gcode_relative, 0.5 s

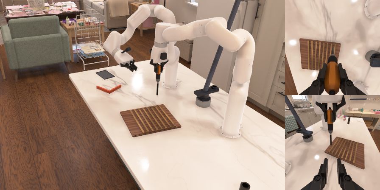R 397 -294 987, -31 87 -37, 94 34 0, 22. L 314 -95 1045, 1 -3 -100, -100 0 -1, 27. Camera 1141 1253 1740, -41 -77 -49, -89 46 2

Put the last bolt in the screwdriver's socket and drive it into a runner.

T1 G91 G1 X-15.6 Y-14.1 Z27.1
T2 G91 G1 X-14.0 Y7.2 Z-43.3 A0.0 B0.0 C0.0 S1.1
